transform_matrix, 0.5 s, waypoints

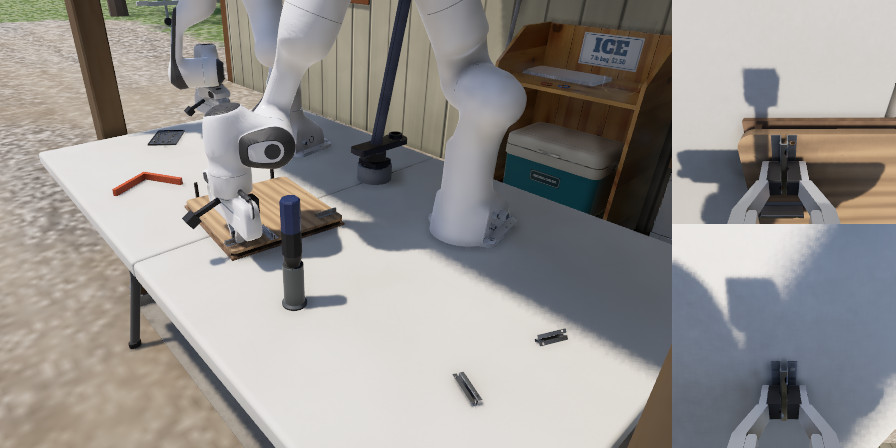R 135 -729 15, 0 0 -100, 7 -100 0, 5. L 508 98 38, -1 0 -100, -10 -99 0, 4. Camera 945 966 587, -56 -67 -48, -77 64 0
right matrix: 0.998 0.070 -0.004 0.135 0.070 -0.998 0.001 -0.729 -0.004 -0.002 -1.000 0.015; gripper: 0.005
left matrix: 0.995 -0.102 -0.007 0.508 -0.102 -0.995 -0.002 0.098 -0.007 0.002 -1.000 0.038; gripper: 0.004

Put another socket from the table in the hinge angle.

right matrix: 0.983 0.186 0.003 0.163 0.186 -0.982 0.009 -0.727 0.005 -0.008 -1.000 0.055; gripper: 0.000
left matrix: 0.996 -0.092 0.001 0.508 -0.092 -0.996 -0.008 0.097 0.002 0.008 -1.000 0.038; gripper: 0.019
